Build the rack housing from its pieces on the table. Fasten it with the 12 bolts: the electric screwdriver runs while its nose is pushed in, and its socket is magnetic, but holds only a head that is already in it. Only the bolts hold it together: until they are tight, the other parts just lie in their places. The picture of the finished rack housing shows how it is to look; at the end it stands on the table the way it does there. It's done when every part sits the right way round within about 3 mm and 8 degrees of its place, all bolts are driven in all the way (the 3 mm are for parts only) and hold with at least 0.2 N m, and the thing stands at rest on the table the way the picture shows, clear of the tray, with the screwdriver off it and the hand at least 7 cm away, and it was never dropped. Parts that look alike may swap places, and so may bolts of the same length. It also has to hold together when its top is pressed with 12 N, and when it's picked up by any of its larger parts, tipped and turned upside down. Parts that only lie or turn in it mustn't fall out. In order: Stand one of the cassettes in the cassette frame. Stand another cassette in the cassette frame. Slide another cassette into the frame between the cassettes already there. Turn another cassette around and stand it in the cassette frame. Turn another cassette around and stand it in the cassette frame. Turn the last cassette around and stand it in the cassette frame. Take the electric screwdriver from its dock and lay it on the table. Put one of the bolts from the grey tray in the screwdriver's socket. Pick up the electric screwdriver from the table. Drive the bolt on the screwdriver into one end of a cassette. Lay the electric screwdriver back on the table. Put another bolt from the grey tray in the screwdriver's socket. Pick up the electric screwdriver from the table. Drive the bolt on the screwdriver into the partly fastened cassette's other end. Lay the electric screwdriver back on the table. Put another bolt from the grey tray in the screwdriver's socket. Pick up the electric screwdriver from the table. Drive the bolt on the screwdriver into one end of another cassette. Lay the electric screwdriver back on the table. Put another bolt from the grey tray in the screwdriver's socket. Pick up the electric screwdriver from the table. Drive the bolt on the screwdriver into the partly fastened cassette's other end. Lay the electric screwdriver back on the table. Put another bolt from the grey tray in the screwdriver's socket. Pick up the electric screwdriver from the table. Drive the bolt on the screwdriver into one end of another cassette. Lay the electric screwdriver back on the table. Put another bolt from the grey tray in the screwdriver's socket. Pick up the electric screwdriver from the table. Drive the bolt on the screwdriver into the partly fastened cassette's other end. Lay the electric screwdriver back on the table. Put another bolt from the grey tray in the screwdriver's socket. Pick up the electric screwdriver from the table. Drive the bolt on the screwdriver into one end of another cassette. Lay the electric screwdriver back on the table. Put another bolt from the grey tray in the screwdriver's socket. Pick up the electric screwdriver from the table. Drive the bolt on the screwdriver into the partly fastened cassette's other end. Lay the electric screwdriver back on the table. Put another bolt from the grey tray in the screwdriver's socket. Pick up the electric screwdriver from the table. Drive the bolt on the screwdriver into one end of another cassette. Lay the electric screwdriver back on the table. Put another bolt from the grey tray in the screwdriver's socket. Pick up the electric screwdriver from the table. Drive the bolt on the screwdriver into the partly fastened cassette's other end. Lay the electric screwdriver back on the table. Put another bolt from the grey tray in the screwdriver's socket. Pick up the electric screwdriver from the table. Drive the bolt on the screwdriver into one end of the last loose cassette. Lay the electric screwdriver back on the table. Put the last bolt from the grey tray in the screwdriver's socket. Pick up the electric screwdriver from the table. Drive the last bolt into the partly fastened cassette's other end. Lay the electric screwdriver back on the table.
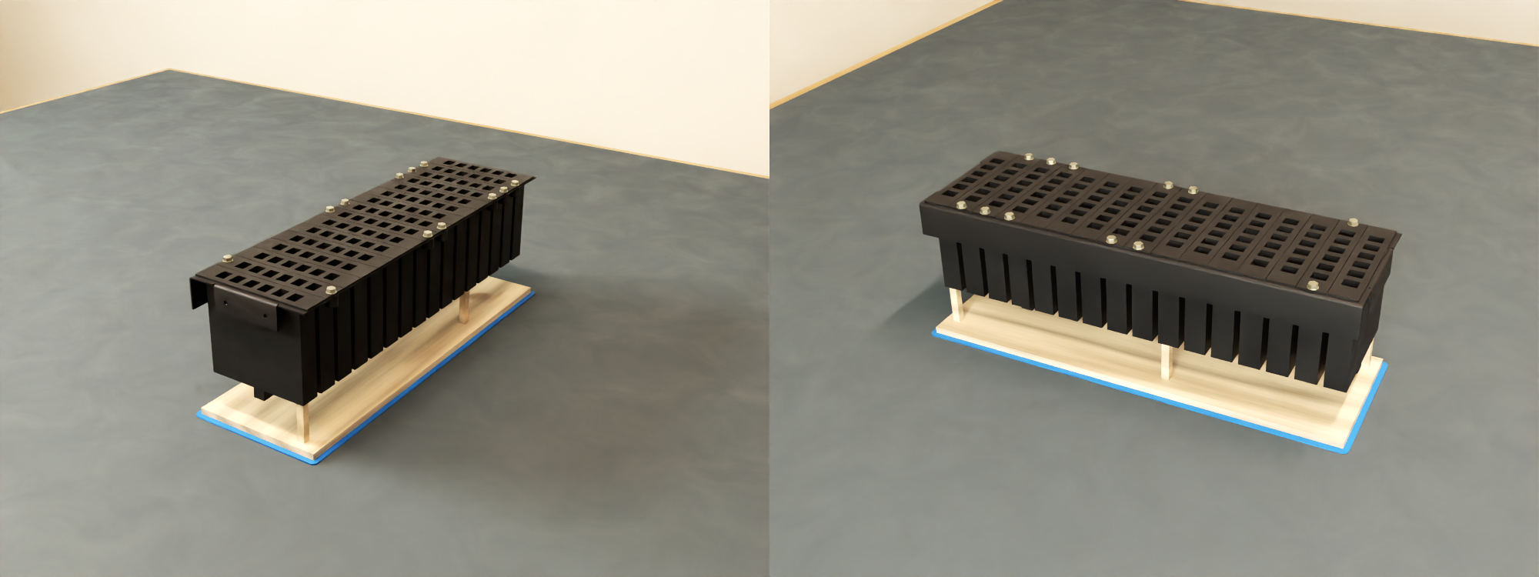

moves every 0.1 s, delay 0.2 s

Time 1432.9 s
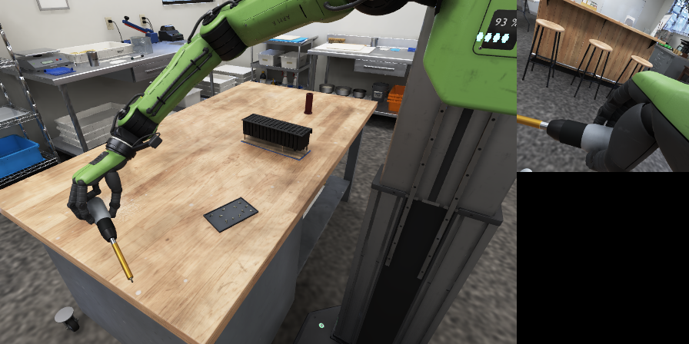C533 R412603369498593463432472432028t515522624i523566625m506565625r490543555e482520424

R497503528500503499500i499489497 B480500499
R500501519m500494498 B466500499
R502499512500502500500 B454500500
B444500500
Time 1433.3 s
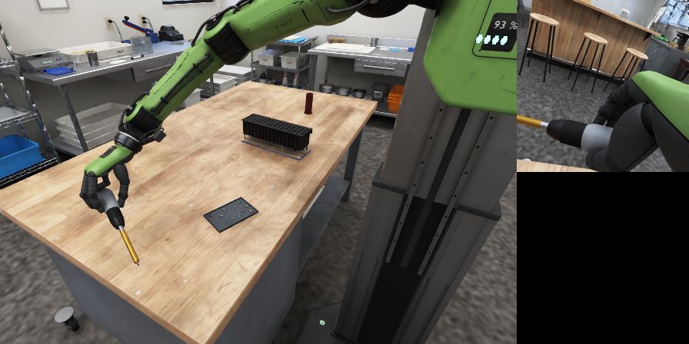C533 R412606384499593464429474435028t515522624i523566625m506565625r490543555e484523426

R502498502 B440500500
B440500500
B443500500
B450500500
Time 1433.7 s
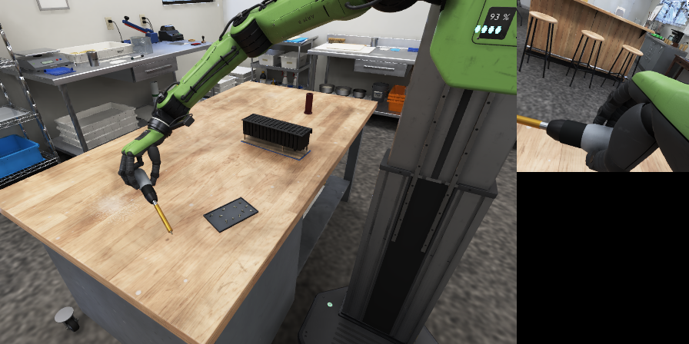C533 R426605407498593464428474436028t515522624i524566625m507565625r490543556e496523446

B461500500
B474500500
B488500500
R498500498 B498500495
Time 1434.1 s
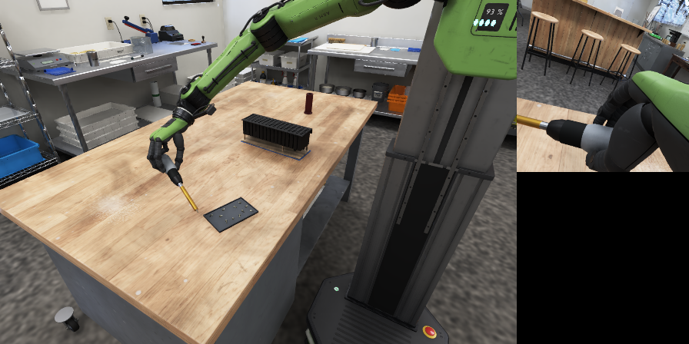C533 R436605424498593463428473436028t515522624i524566625m507565625r490543556e507523464

R498501504m499494498 B501500486
R499502516500502499500 B501500475
R500502528499503499500 B500500464
R502502532499503499500 B500500454
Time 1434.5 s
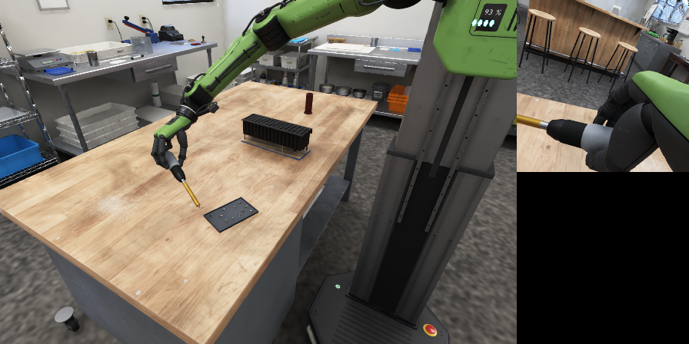C533 R437606431497593464426474438028t515523624i524566625m506565625r490543556e510523469

R503502531499503499500 B500500445
R504502527499503499500 B500500438
R505501522499503499500 B500500433
R506500520499503500500 B500500427
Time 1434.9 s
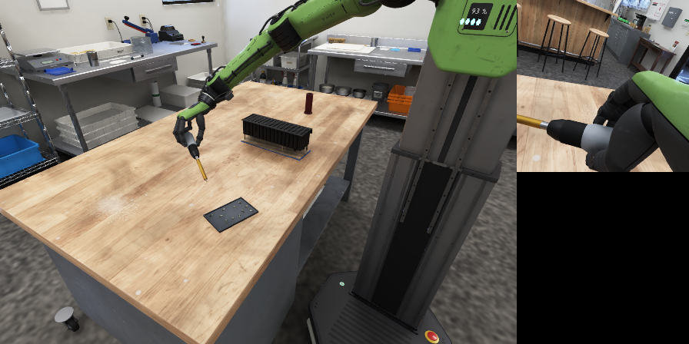C533 R444607469491593464415474454028t515523624i524566625m506565625r490543556e520526482

R507500517500503500500 B500500423
R508500513500502500500 B500500421
R506499508 B500500420
R503498504500501500500 B500500421
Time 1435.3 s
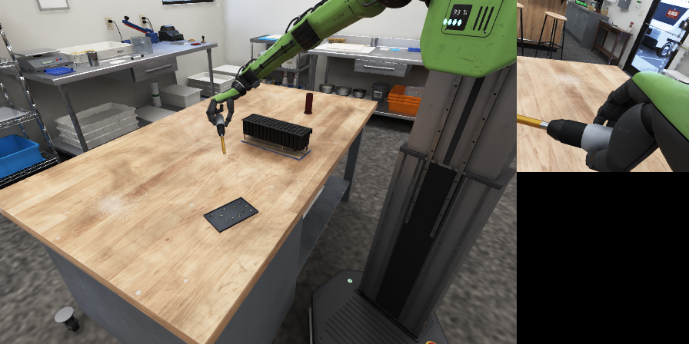C533 R465608513483593467406474478028t515523624i524566625m506565625r490543556e539528500

B500500423
R498499497 B500500427
R495499494500499500500 B500500432
R491498490 B500500439
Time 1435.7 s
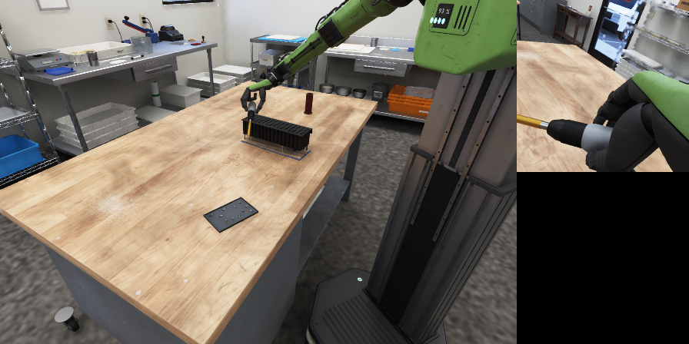C533 R496608547475593472403474501028t515523624i524566625m506565625r490543556e564529515

R488497488501498500500 B500500446
R485497486501497500500t502521494 B500500455
R482497484501497500500 B500500465
R480496482501497500500 B500500475
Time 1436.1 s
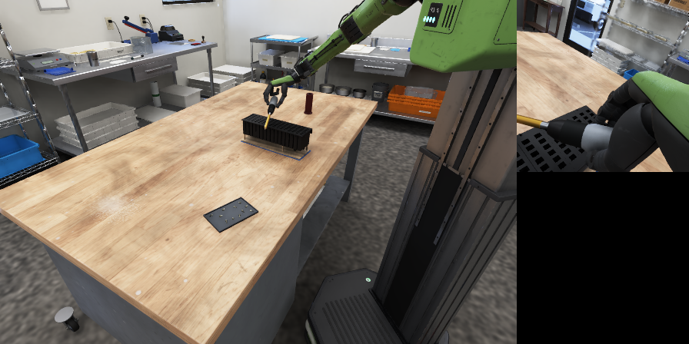C533 R517608562471593477405474516028t515523624i524566625m506565625r490543556e584528524

R478495480501497500500 B500500486
R477495480501496500500
R479496481500496501500
R485496486500498501500
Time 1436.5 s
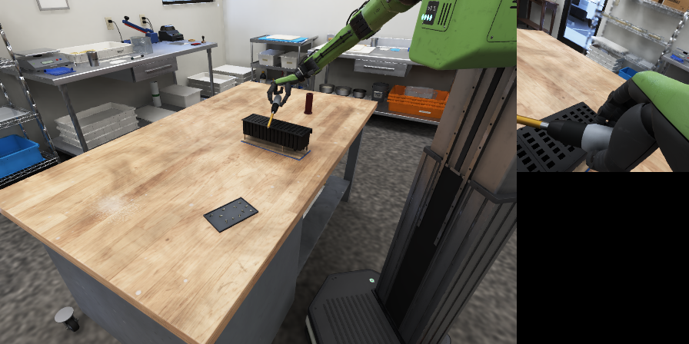C533 R518606561471593478405474517028t515523624i524566625m506565625r490543556e593525527

R492497492
R498498496500499500500
Ri499488496
hold
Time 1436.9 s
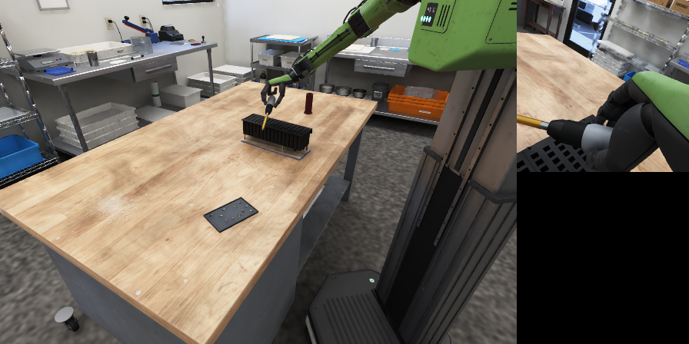C533 R512606556471593478405473514028t515523624i524566625m506565625r490543556e591523528

hold
Ri498489497
hold
hold
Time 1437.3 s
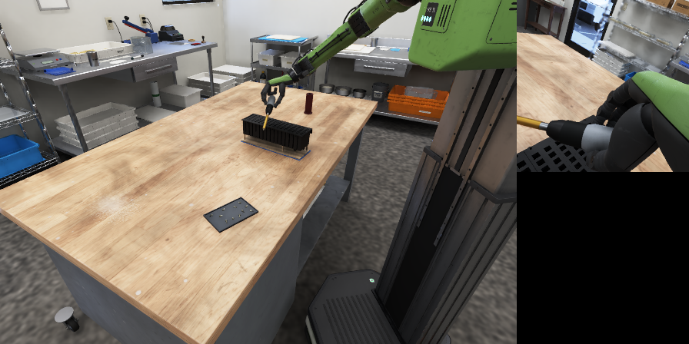C533 R512606556471593478404473513028t515523624i524566625m506565625r490543556e591523528

Rt503521494
hold
hold
hold
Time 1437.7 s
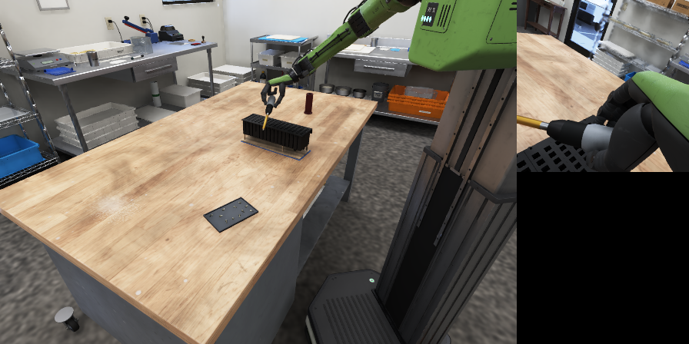C533 R512606556471593478404473513028t515523624i524566625m506565625r490543556e591523528

hold
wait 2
R499497500501498501500
R497493502503495503500
R495489504506492506500
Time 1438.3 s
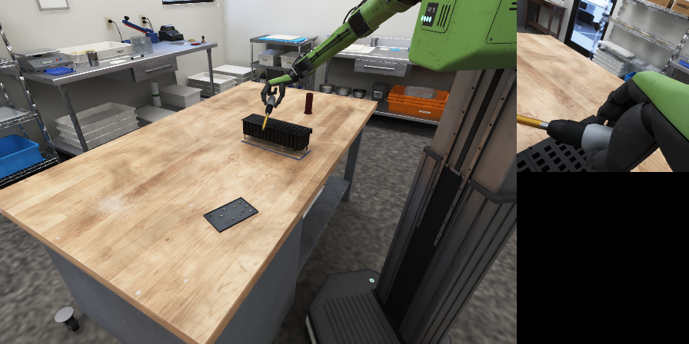C533 R512606556471593478404473513028t515523624i524566625m506565625r490543556e591523528

R495485506509489508500
R496484508510488509500
R496483508511488510500
R498484507510489510500
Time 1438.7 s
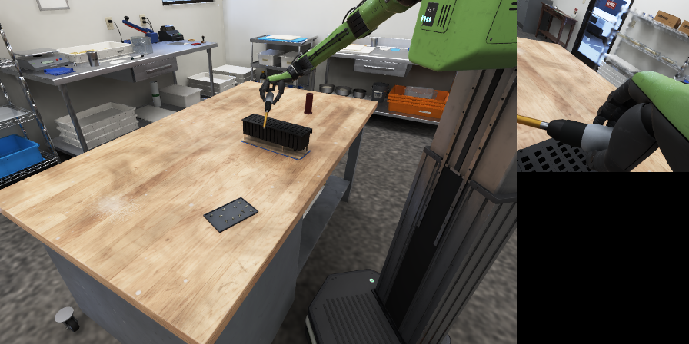C533 R511602558466592482406466500028t515523624i524566625m506565625r490543556e590524527

R499485506509491509500
R499488504507493507500
R499491503505495505500
R499494501503497503500m500494499
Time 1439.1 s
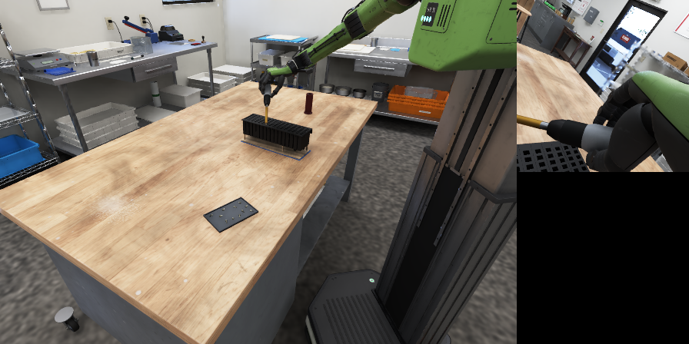C533 R509595561456589490414455479028t515523624i524566625m506565625r490543556e587525527

R500497500
hold
Rm500494498
hold
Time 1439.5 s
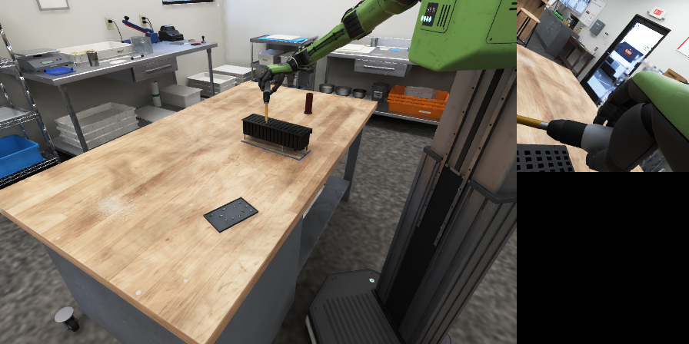C533 R508593562452587492417452472028t515523624i524566625m506565626r490543556e587525527

R500498500
R500493500
R500484499e500485500
R501477499e500478500
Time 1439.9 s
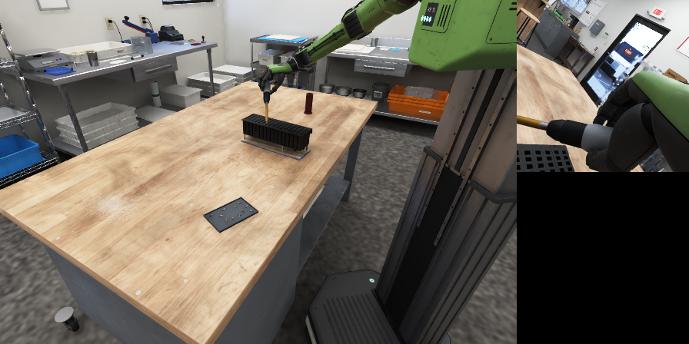C533 R508593562452587492417452472028t515523624i524566625m506565626r490543556e587525527

R501475498e501475500
R501477499e501477500
R501482499
R500490500
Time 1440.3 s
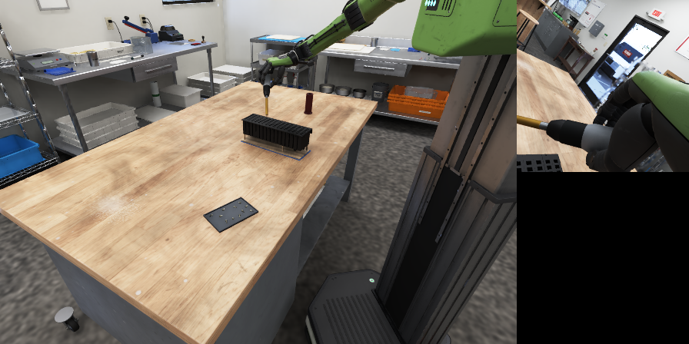C533 R508584562452587492417452472028t515523624i524566625m506565626r490543556e586517527

hold
hold
hold
hold
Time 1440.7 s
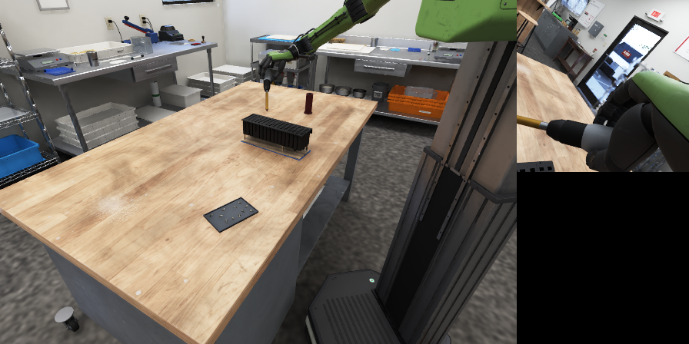C533 R509580562452587492417452472028t515523624i524566625m506565626r490543556e587512527

hold
hold
R500499500504498501500
R500499500508496502500
R499499501513493504500
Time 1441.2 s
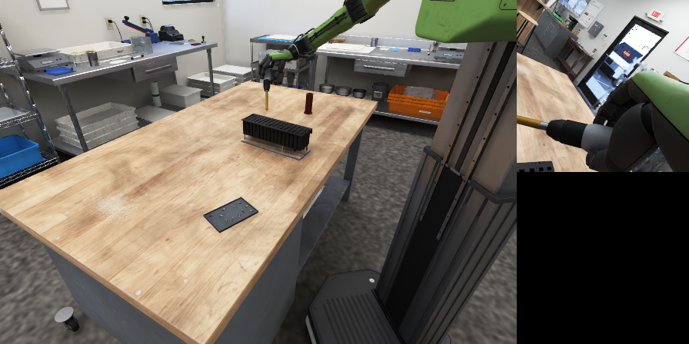C533 R508580562452587493417452471028t515523624i524566625m506565626r490543556e586512527

R498499501518491506500
R497499502520490507500
R496499502520491507500
R495498503521491506500
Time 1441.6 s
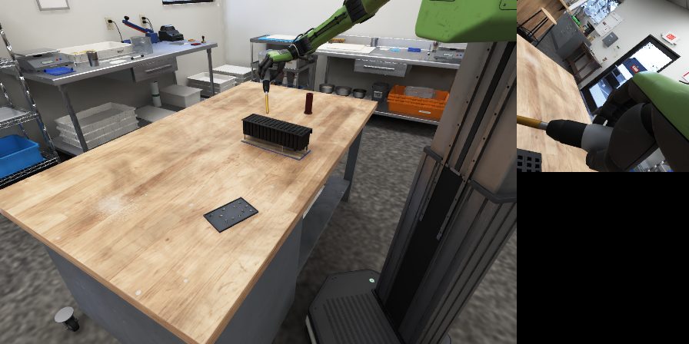C533 R507580564446584506425455452028t515523624i524566625m506565626r490543556e586512527

R493497503521491506500
R492496504521492507500i498488496
R492496504521492507500
R493497505522493506500t502521495
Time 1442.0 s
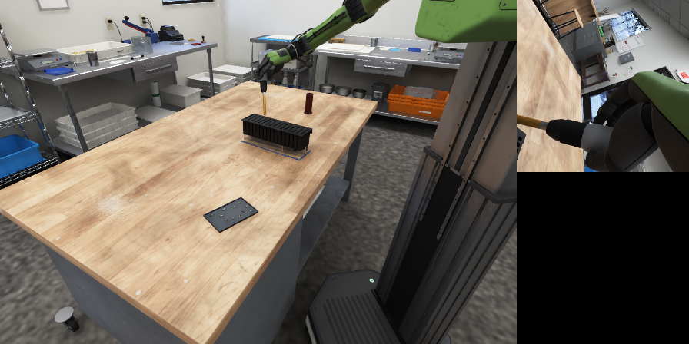C533 R504579566437574522437467430028t515523624i524566625m506565626r490543556e586512527

R493497505522493506500m500493497
R494499503520494506500
R495502502517495505500
R496502501513496504500m500494498
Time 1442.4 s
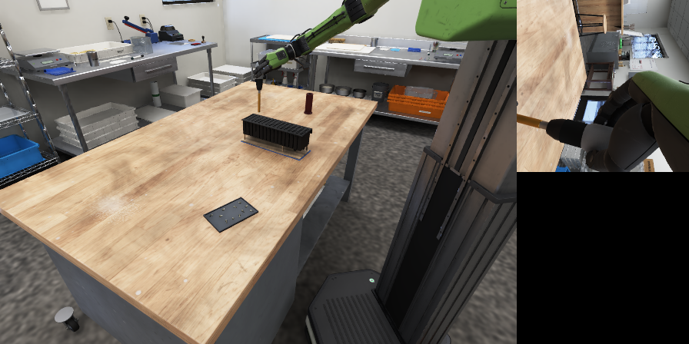C533 R501577569427558537448487416028t515523624i523566625m506565625r490543556e586512527

R497501501509498502500
R499500500505499501500
hold
hold
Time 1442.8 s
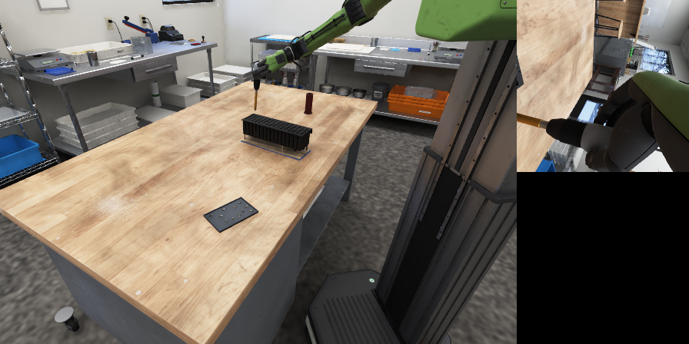C533 R499578570423547543452500412028t516523624i523566625m506565625r490543556e586514526

R500499500
hold
Ri499488497
hold
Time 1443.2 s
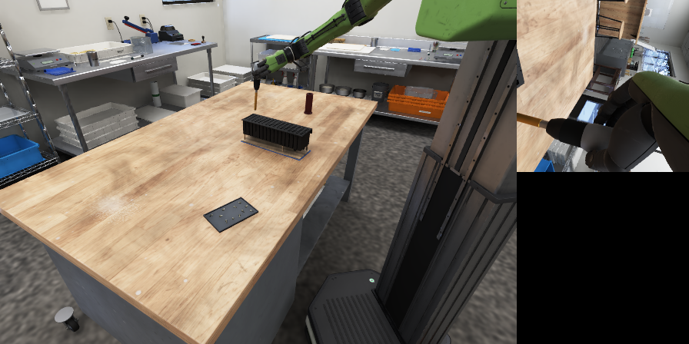C533 R499578570423547543452500412028t516523624i523566625m507565625r490543556e586514526

hold
hold
Rm499493497
hold
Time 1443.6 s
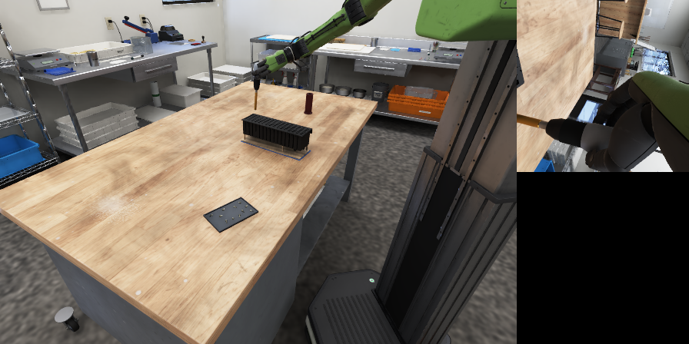C533 R499578570423547543452500412028t516523624i524566626m507566625r490543556e586514526

hold
hold
hold
hold
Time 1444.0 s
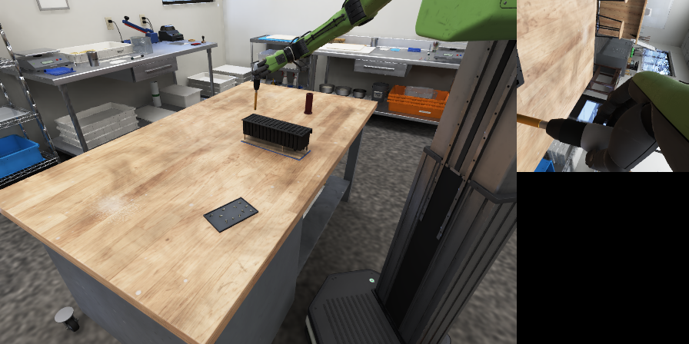C533 R499578570423547543452500412028t516523624i524567626m506566625r490543556e586514526

hold
R500500498500500499500
R501500498499500498500
R501500497499500497500
R501501497499500496500
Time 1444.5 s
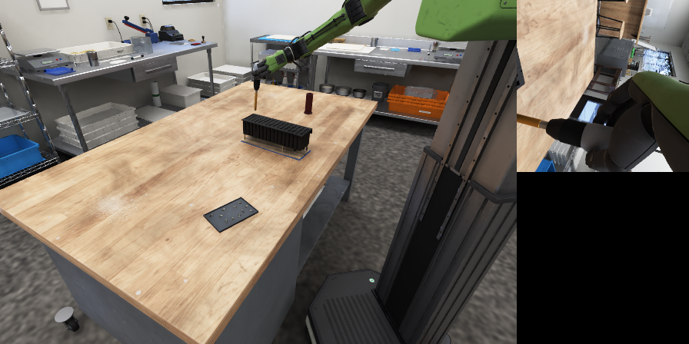C533 R499578569423548542452501412028t516523624i524567626m506566625r490543556e586514526

R501501497499501496500
R500502498499501498500
R500502499499501499500
Rt501520494
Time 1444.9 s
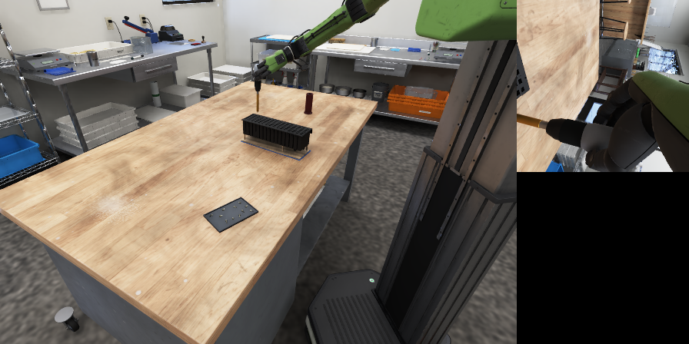C533 R499579568426552542451502413028t516523624i524567626m506566625r490543556e586512527

R500500499
hold
hold
Rt501520495
hold
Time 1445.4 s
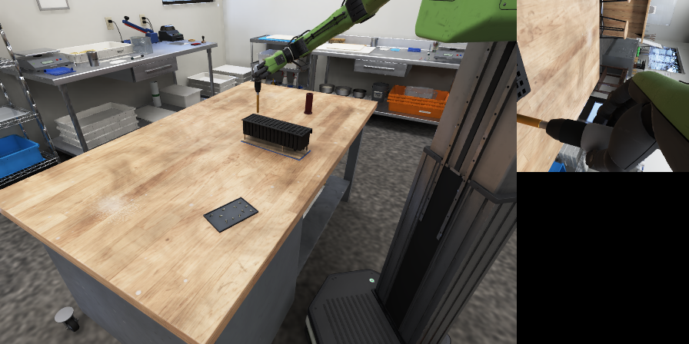C533 R499580568427553542451501413028t516523624i524566626m506565625r490543556e587512527

R500499500
hold
Ri498488496
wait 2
Rm500494498
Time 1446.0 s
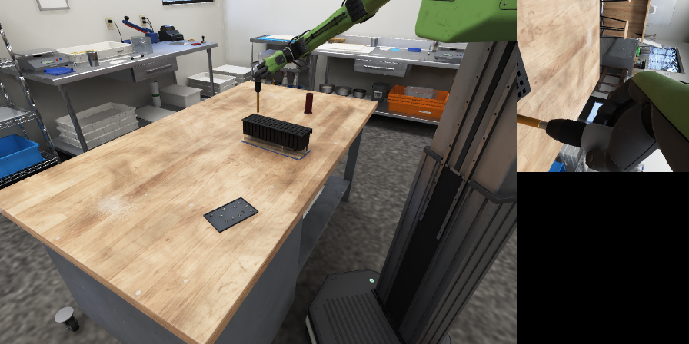C533 R499580568427553542451501413028t516523624i524566625m506565625r490543556e587512527

R500500499
R500501499500501500500
R501503499
R501503499500502500500
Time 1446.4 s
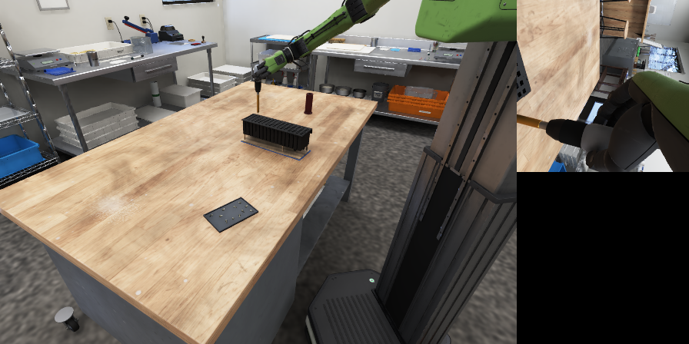C533 R499580568427553543450501413028t515523624i524566625m506565625r490543556e587512527

R500501499
hold
hold
hold
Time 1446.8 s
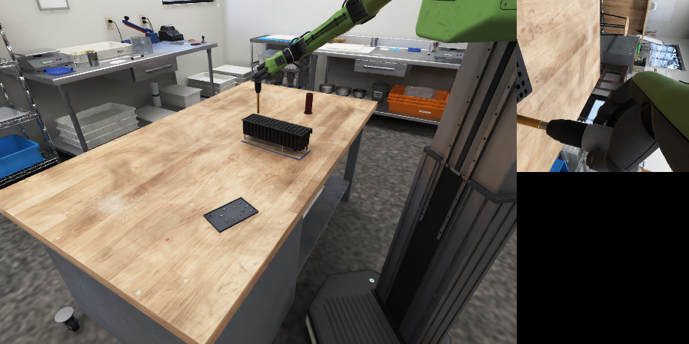C533 R499581568427553544449501414028t515523624i524566625m506565625r490543556e587513527

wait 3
R500499500501499500500t503521495
R500497500
R500496500500498500500
R500496499
hold
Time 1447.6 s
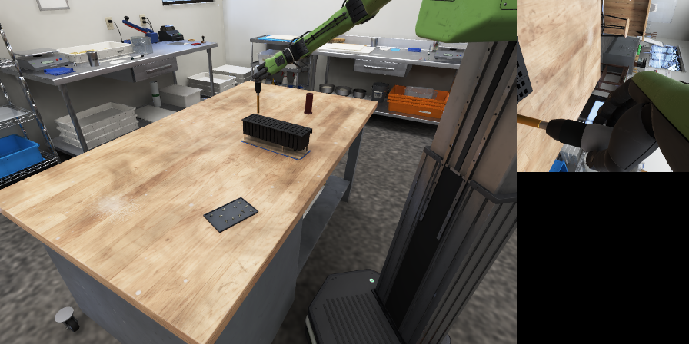C533 R499581568427553543450501414028t515523624i524566625m506565625r490543556e587513527

hold
hold
hold
hold
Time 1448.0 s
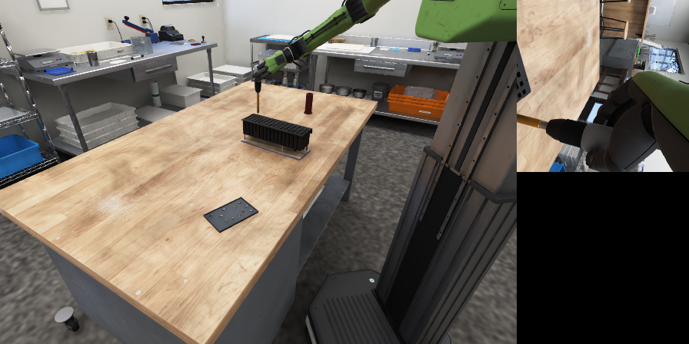C533 R499580568426553542451501413028t515523624i524566625m506565625r490543556e587512527

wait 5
R500500499
R500501499500501500500
R500502499500502500500
R500502499
hold
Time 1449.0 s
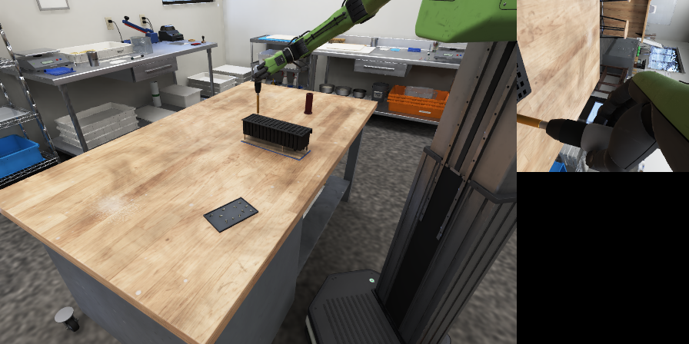C533 R499581568427553543450501413028t515523624i524566625m506565625r490543556e587512527

R500499500
hold
hold
hold
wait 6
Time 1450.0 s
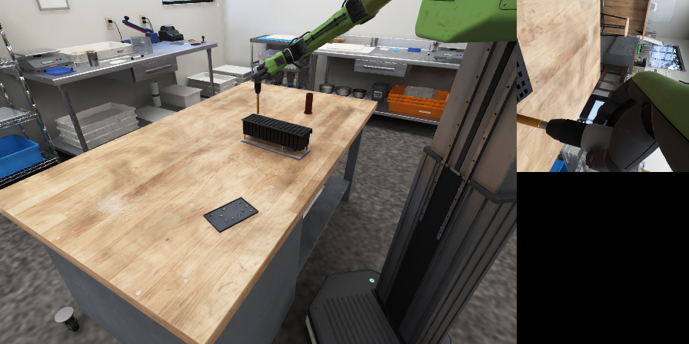C533 R499581568427553544449501414028t515523624i524566625m506565625r490543556e587513527

hold
Rt502526492i498486496m499491497
R500500500500502500500t503534488i497482494m499487495
R500501501499502500500t504535487i497481494
R501501500499502500500t504536486i497479493m500485494
R500501500
hold
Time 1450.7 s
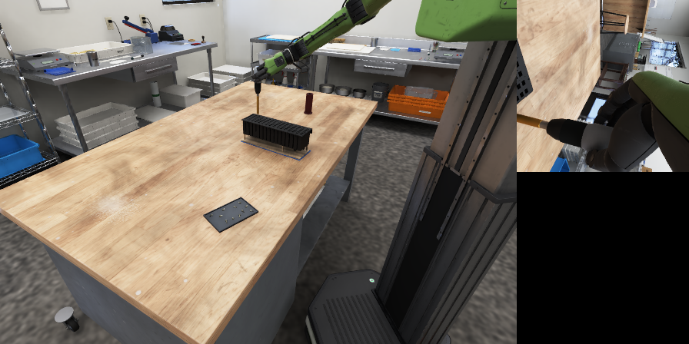C533 R499582568428554544448500415027t515524624i523566625m506565625r490543556e587513526

R500502499500501500500
R500502500
R501503500
R501504501500501500500
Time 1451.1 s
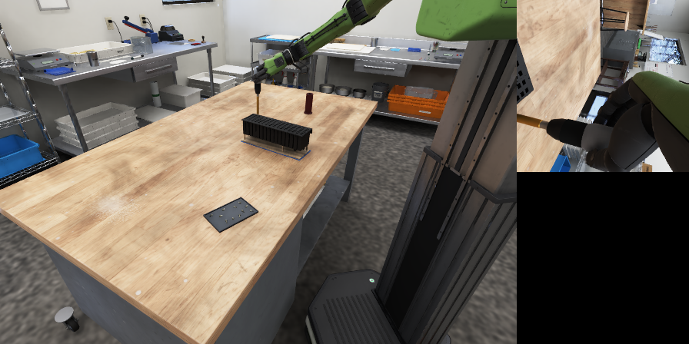C533 R499582568429553546446500416027t515524624i523566625m506565625r490543556e587513526

R500504501
hold
R501503500
R501504500
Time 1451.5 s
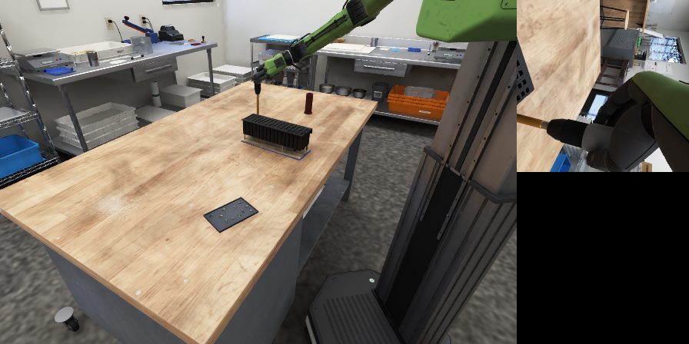C533 R499583568429553546445500416027t514524624i523566625m506565625r490543556e587514526

R501504500500501500500
hold
Ri498480493
R500503500t506536486
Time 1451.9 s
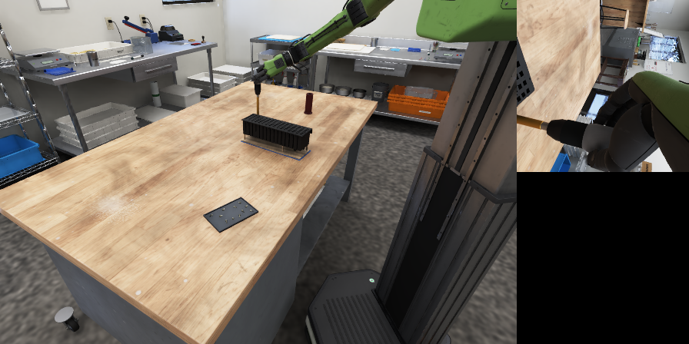C533 R499583568429553547445500416027t514524624i523566625m506565625r490543555e587515526

hold
R501503501
R502503502500501499500
Rt508537486i497482494m499487495
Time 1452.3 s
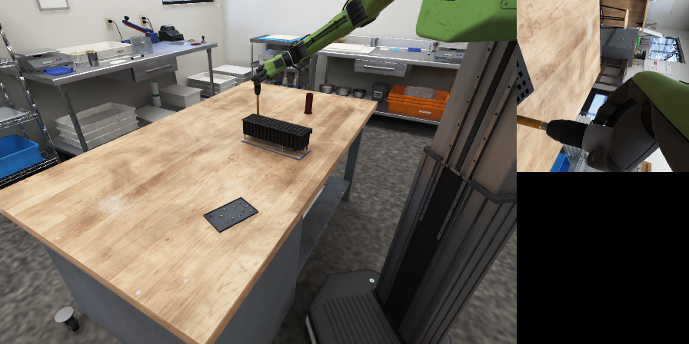C533 R499583568429553547445500416027t513523625i524565625m506564625r490543556e587515525

Rm499488496
R499504502m499487495
R500504502500502500500t508538485
hold
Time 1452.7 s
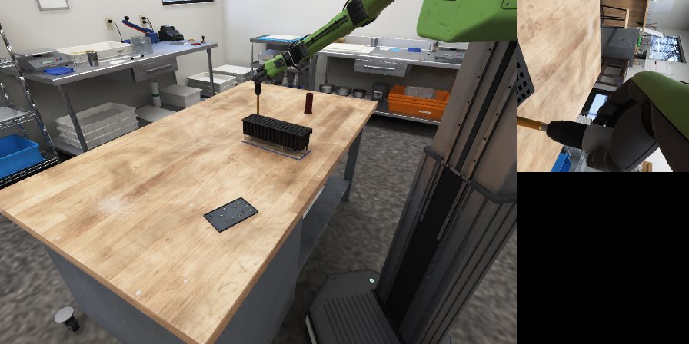C533 R499583567429553547445500416027t513523625i524564625m506564625r490543556e587515526

hold
R502505503m500485494
hold
R503504502t510537486
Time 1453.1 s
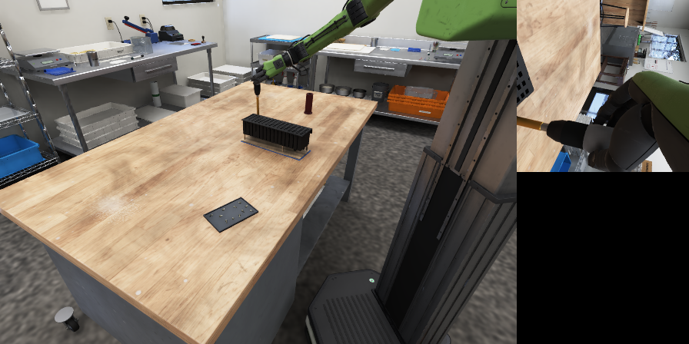C533 R498584567430553547444500417027t513524624i523565625m505565625r490543556e587515525

R503504501
hold
R501505501i498480493
hold
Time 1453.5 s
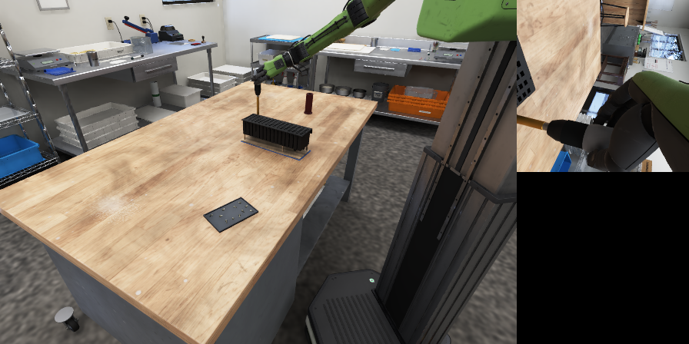C533 R499584568430553548444500417027t514523624i523565625m505565625r490543556e587515525

hold
R501505501499501499500m500486494
hold
R501505501500501499500
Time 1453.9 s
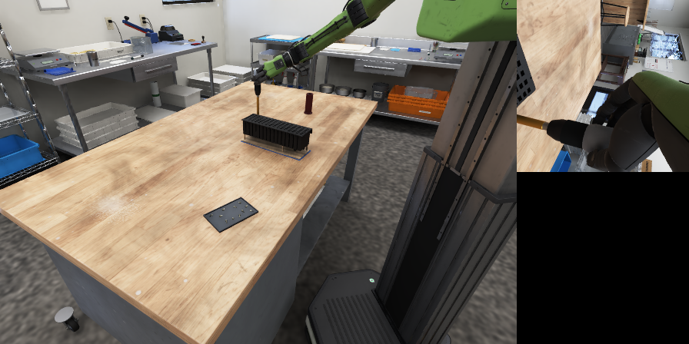C533 R499584568430553548444500417027t514523624i525565625m505565625r490543556e587516525

hold
hold
R502505501t509537485
hold
